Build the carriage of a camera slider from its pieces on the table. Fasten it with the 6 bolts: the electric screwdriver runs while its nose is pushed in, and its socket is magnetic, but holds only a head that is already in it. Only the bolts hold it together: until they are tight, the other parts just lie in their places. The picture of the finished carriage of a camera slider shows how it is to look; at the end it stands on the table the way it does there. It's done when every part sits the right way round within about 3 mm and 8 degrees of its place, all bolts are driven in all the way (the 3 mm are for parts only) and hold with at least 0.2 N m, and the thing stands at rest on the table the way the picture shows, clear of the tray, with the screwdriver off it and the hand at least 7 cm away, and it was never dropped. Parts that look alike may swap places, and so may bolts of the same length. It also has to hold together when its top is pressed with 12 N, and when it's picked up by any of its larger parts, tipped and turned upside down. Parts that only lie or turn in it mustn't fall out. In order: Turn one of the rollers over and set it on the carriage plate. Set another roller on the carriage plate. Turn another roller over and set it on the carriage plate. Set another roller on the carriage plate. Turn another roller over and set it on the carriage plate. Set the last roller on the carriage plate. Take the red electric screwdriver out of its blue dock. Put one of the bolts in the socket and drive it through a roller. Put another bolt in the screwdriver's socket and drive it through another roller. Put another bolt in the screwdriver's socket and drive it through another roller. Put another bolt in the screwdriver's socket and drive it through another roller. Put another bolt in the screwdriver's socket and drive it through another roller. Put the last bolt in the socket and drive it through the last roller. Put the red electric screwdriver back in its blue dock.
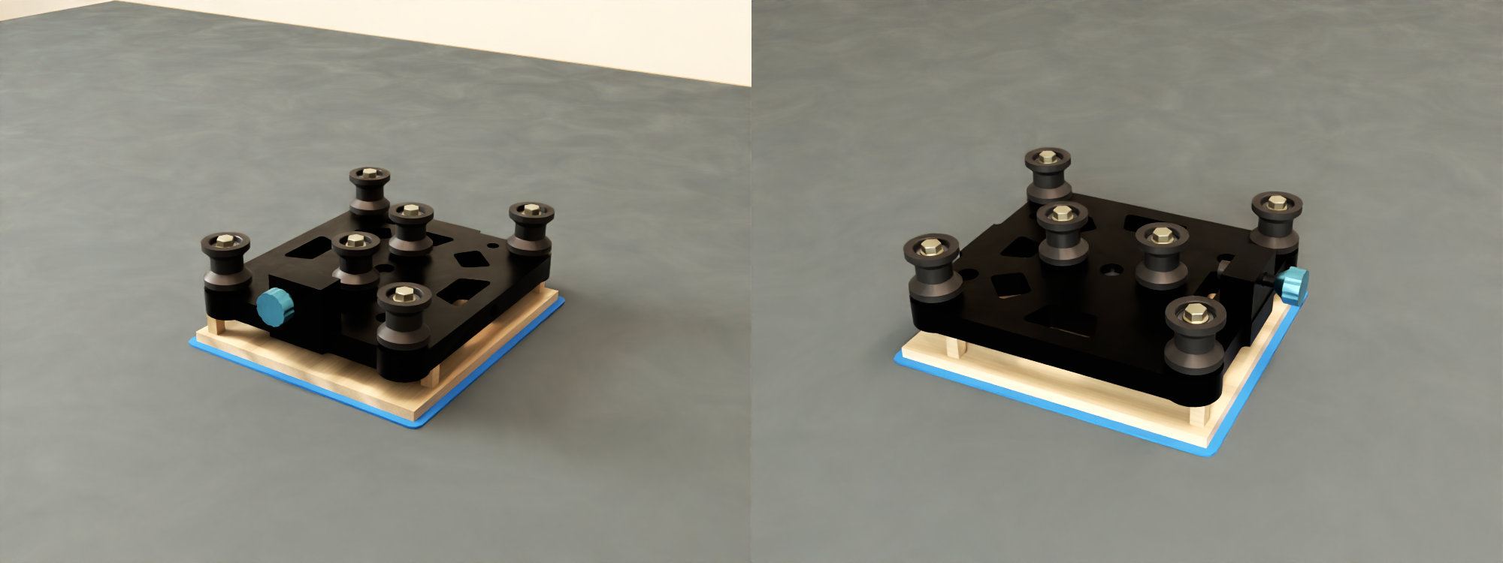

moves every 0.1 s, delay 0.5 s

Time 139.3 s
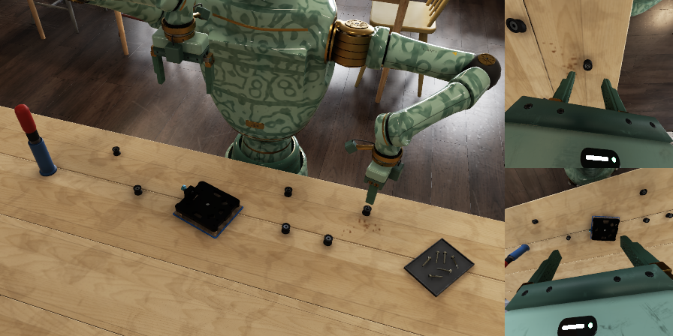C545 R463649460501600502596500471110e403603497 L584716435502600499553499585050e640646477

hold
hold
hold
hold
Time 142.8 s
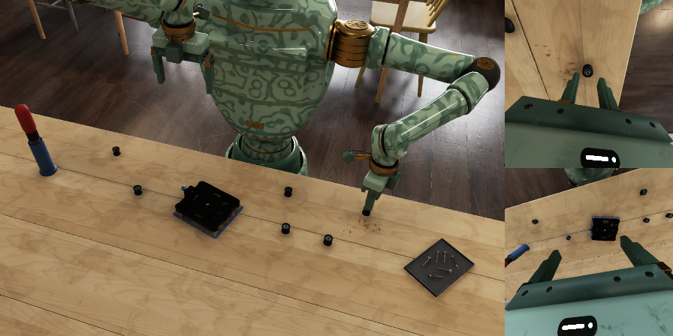C545 R463649460501600502596500471110e403603497 L584723435502600500553499585033e639647476

hold
L500499501499500500482
hold
hold
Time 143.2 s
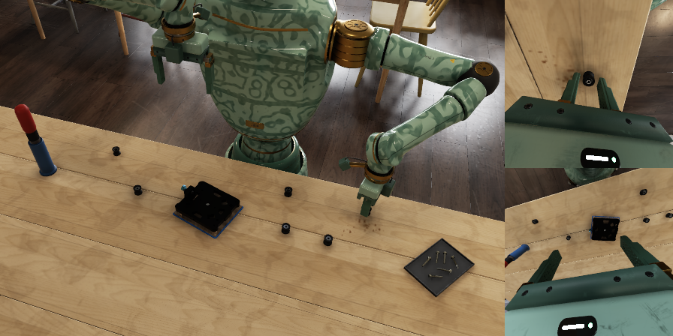C545 R463649460501600502596500471110e403603497 L583730435502600500553499585033e638648472

hold
L500500500500500500494
hold
hold
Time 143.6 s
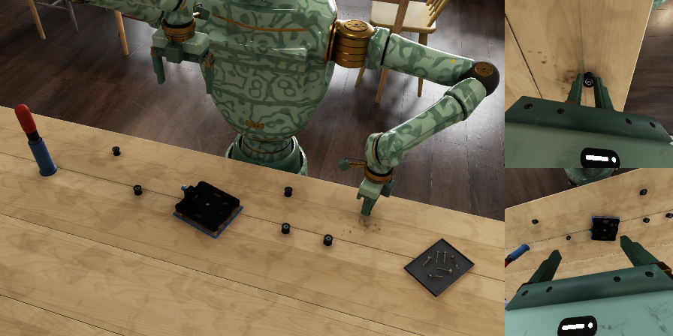C545 R463649460501600502596500471110e403603497 L583730436502600499553500585021e638648472

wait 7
R500500501500500500497 L500499500
R501502500499502498500 L500494500
R503506498498506494495 L500487500
R505510496498510490500 L494479501501500503500
R506514495498512488495 L484473502503499508500
R507515494497513487500 L473475502505498513500
R507515494498514486495 L463483503507497517500
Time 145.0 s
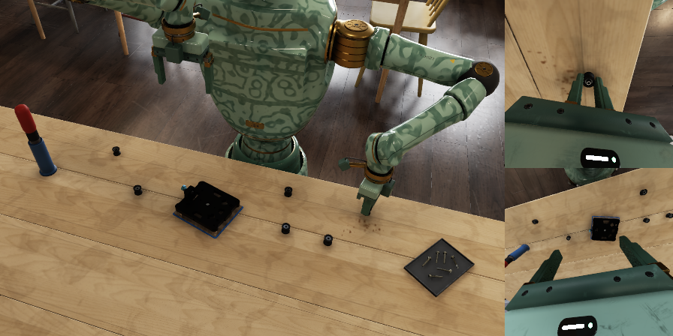C545 R463649460501600501596499471107e403603497 L583730436502600499553500585021e638648472

R507515494499514485500 L457488503508496520500
R507516494499514485495 L455490503508496521500
R508515494500513485500 L455490503508496522500
R508514495501513485495 L456490503508496522500e493498488
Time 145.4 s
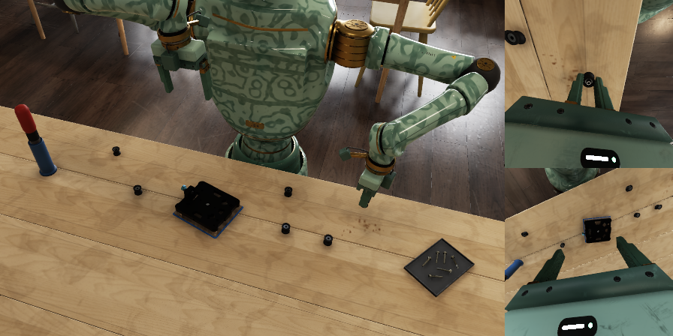C545 R466654458515599497589485457097e398610496 L578720436494600501552502585021e639647474

R507514495501512484500 L456489502508496521500
R507515495501512484495 L455488501508497521500
R507515495502512484500 L456489502509497521500
R507514494503512484495 L457488502509497521500
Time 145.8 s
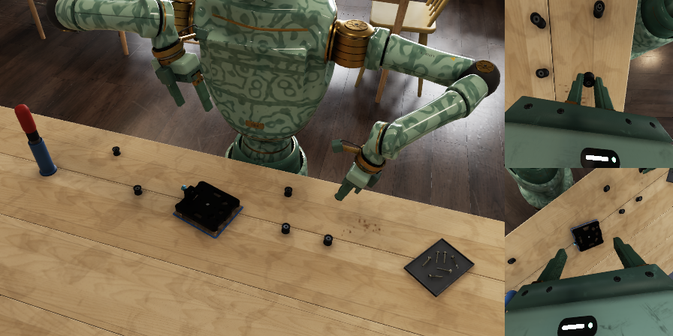C545 R470661456534593491573467441087e391622497 L560716437467594511547506588021e637646470

R507513495504511484500 L458488503509497521500
R506513495504510484495 L458487502510497521500
R506513495504510483500 L457487502510497521500
R505513495505510483495 L457486502510498520500
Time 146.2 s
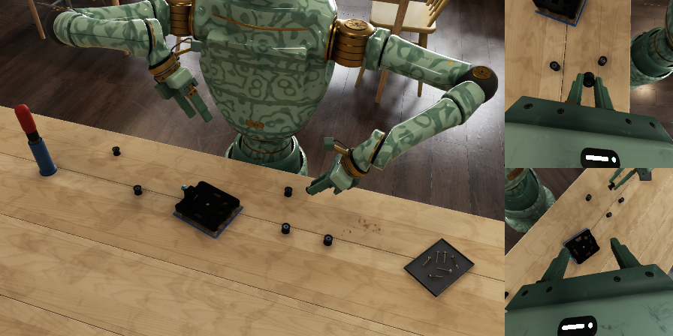C545 R473668453553584485552455428077e386633500 L540712438440578519540509591021e633646464

R505513495506509483500 L458486502510498520500e480524484
R505513495506509483494 L459486502510498521500
R506513495506508483500 L460487502510498520500
R506514495507507483495 L463488503510498519500
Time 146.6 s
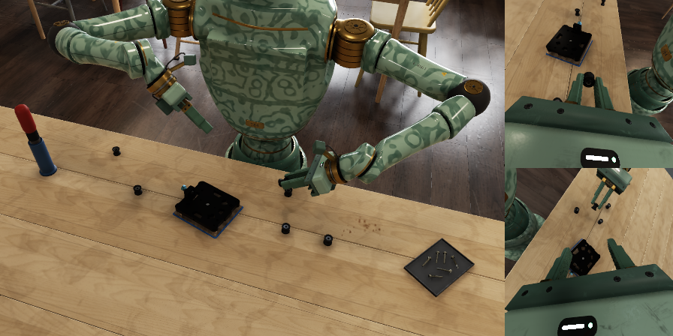C545 R477673451568571481528450418067e383645504 L521706439419553525534508594021e628650457

R506513495507507483500 L471491503508499515500
R506512495507506483495 L480494502505499511500
R505512496508505483500 L489497501503499506500
R505512496508505482495
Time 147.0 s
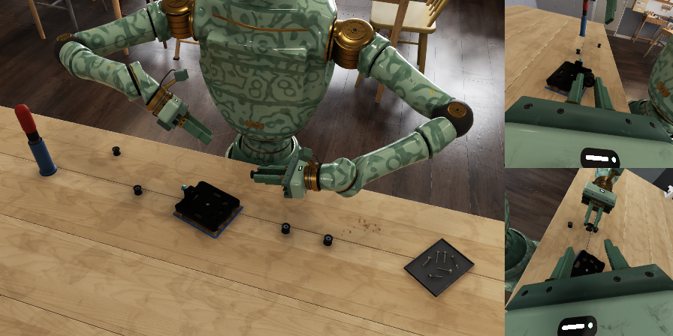C545 R479679448581554476505454411056e381656509 L503700439407524529531504595021e620660450

R505512495508504482500
R505513495508504482495 L500500501
R504513495508503482500
R504513495508502483500 L500500501500500501500
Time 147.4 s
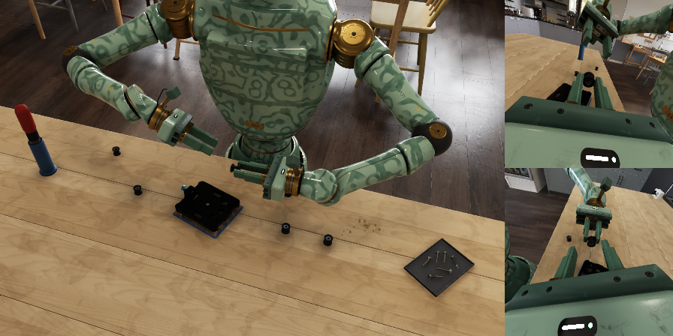C545 R482684446590536474486466407046e382667513 L491696440405502530530501595021e611673448

R504511495507501485500
R503508496506501489500
R502504499503501493500
R501501500501500497503
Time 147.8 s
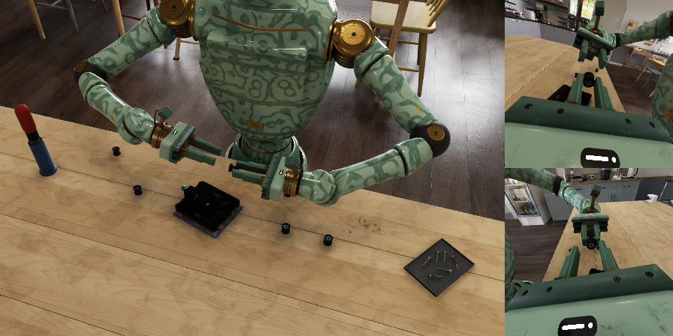C545 R484689444595515471474484405036e386679516 L491696440404501529529500596021e610675448

hold
R500499500500500500497
hold
hold
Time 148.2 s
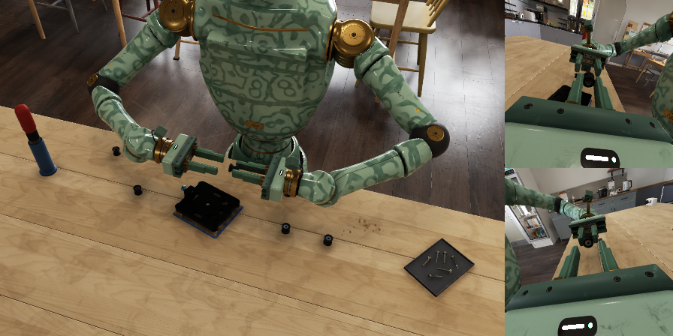C545 R485693442596500471471499404036e393691519 L491696440404501529529501596021e610675449

hold
hold
hold
hold
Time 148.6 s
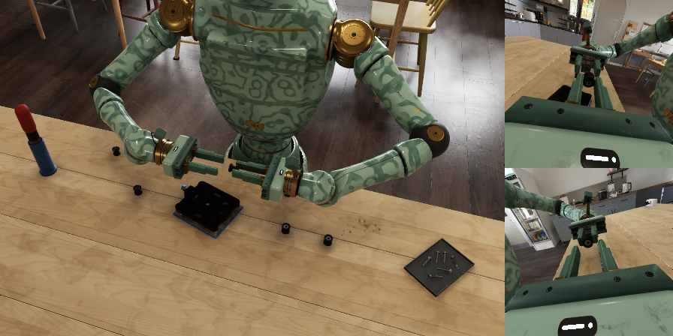C545 R485693442596498470470500404034e394692519 L491696440404501529529501596021e610675449

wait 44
R505500500500500500497
R513501498
R518501497
R517500496
R511499498
R505500499
hold
hold
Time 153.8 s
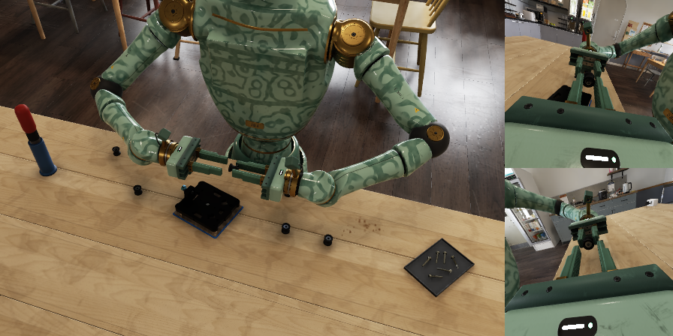C545 R489694441596498471471500404031e395693518 L491696440404501529529501596021e610675449

R500499501500500501485
hold
hold
hold
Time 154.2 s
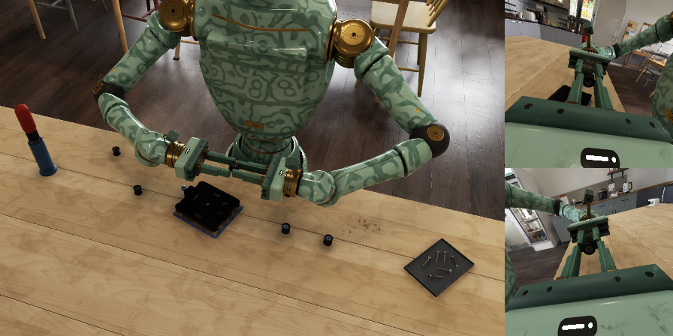C545 R493694440596498471471500404031e397694515 L491696440404501529529501596021e610675449

R500500501500500500494
hold
hold
hold
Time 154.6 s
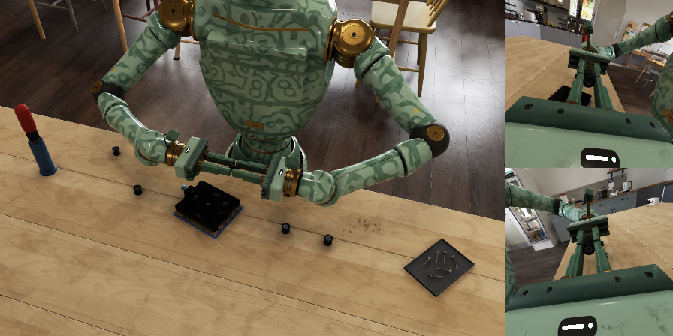C545 R493694440596499470470500404021e397693515 L491696440404500529529501596021e610675449

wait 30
L500499500500500500515
hold
R500499500
hold
hold
R494500502500500501500 L506500499
R487502504500500504500e489488504 L514500496
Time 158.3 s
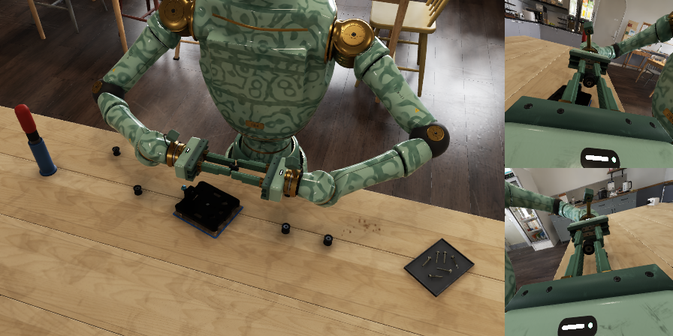C545 R493694440596499470470500404021e397693515 L491696440404501529529501596036e610675448

R484504502501499511500 L524501492498500497500
R486506499503499518500 L532503488496500493504
R487508497504499522500 L533506486494500487500
R487508497504499523500 L529509486491501482500
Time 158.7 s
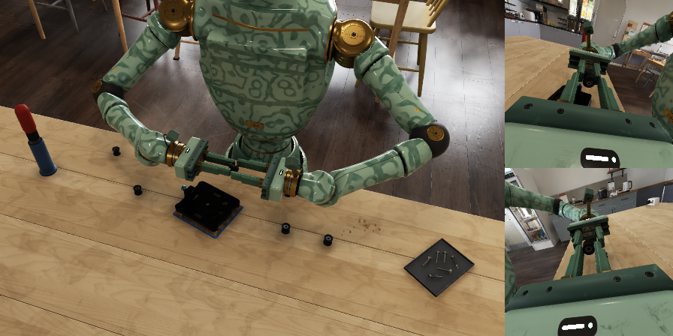C545 R493694440596500471471500404021e397693515 L491696440404501529529500596036e610675448

R485508497504499523500 L525510487489502480500e510467498
R485507497504499523500 L524511488489502479500
R485507497504498523500 L524511488490501479500
R486507497504498523500 L524511488490502479500
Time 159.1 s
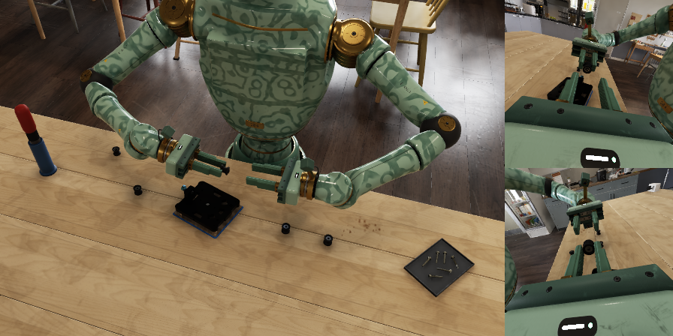C545 R486696440594518471472497404021e390684514 L502697436405509529529502596040e616670451

R485508497504497523500 L525511487489502479503
R484507497504497523500 L525512488489502478500
R484506497505497523500 L525511488490503478497
R484506497505497523500 L525510488490503478500
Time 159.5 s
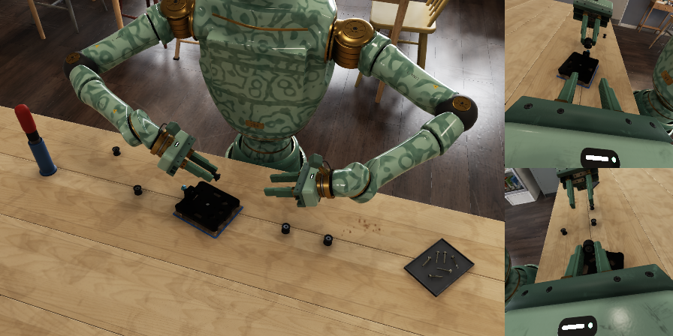C545 R480700439583549475475492403021e386667507 L514702430412540527532506594040e621658451

R483505498505497523500 L525510487491503478500e493482494
R483504498505497522500 L525509487491504478500
R483504498506497522500 L526508487491504478500
R483506499507496522500 L526509487491504478500
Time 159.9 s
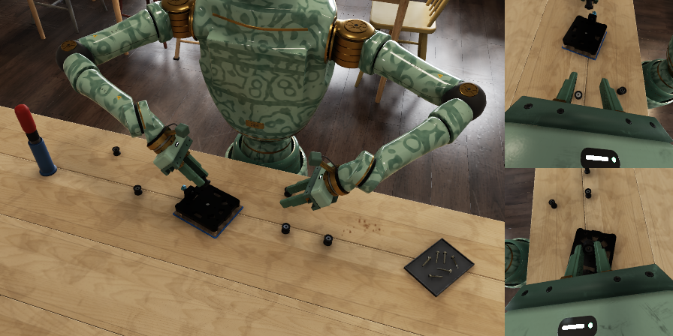C545 R474704437564575481482490402021e387655499 L526708425430568521537509593043e623649451

R483507498506496522500 L526508486491504478500
R484510499506496521500 L526507487492504478505
R488515499505497516500 L524511488493504479500
R493520499503498510500 L521518489494504481497e483492488
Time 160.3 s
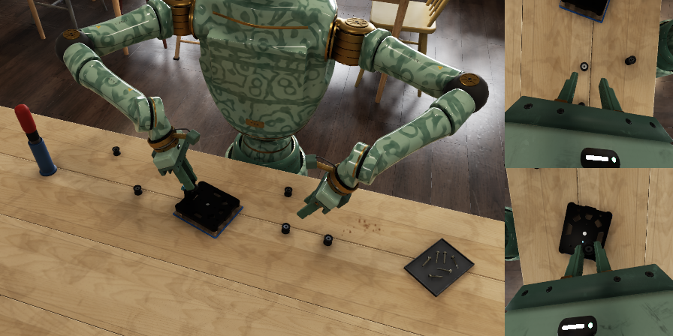C545 R466707436537592489489492401021e392643491 L538711419456589513544508589040e621642449

R497521500 L513521494496503487500
R500517501 L505518498
R501509501500500500500 L501510501
R501504502 L500504502
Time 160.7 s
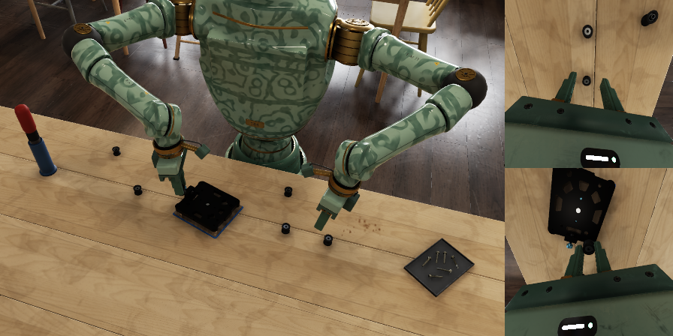C545 R458711435507600498496499400021e402635483 L550715413486599504550504586045e617637446

hold
hold
hold
hold
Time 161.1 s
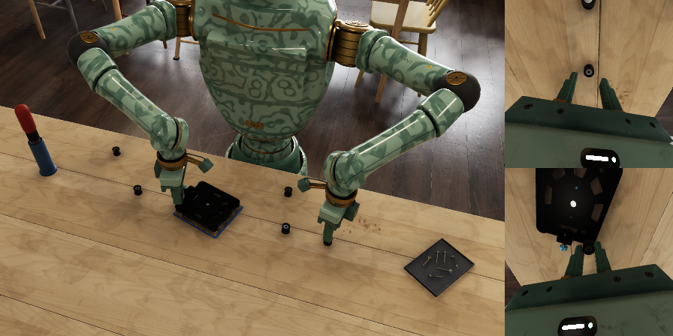C545 R457719435501600500497500400021e405637479 L555722410502600500553499585042e611636442

hold
R500499500
hold
hold
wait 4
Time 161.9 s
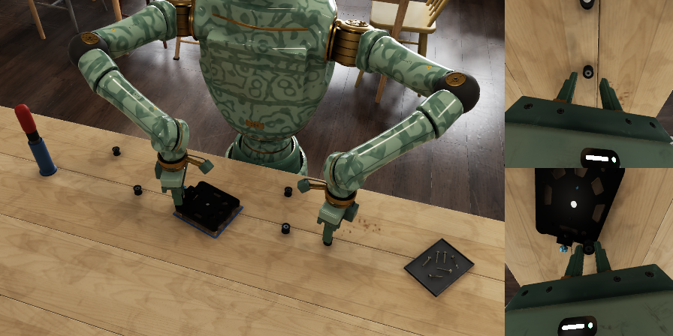C545 R457719435501600500497500400021e406638479 L555723410501600500553500585042e611637442

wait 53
R500501500
R499504499
R498505498
R499504499
R500502500
R500501500
R500500500500500500515
R500500501500500500509
hold
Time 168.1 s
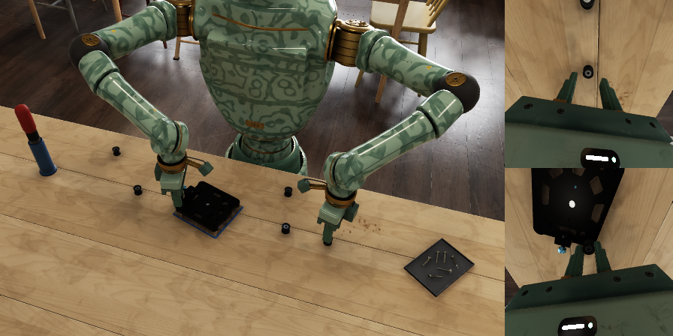C545 R457721434501600500497500400021e406639479 L555723410501600500553500585042e611637442

hold
R500499500
hold
hold
